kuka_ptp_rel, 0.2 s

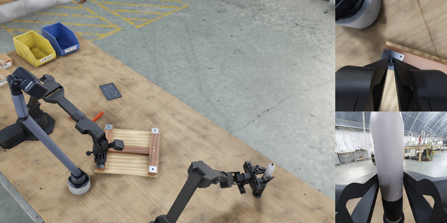R joints -8 23 114 -142 54 -25, 594 -651 159, 79 -62 0, -62 -79 0, 32. L joints 81 28 83 0 69 45, 130 0 56, -1 -1 -100, 58 81 -1, 7. Camera -453 -778 1339, 59 43 -69, 66 -74 10

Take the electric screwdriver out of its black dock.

R: GRIP(21.8)
L: PTP_REL {A1 -0.20, A2 0.00, A3 0.62, A4 0.30, A5 -0.81, A6 0.00}
L: GRIP(0.0)
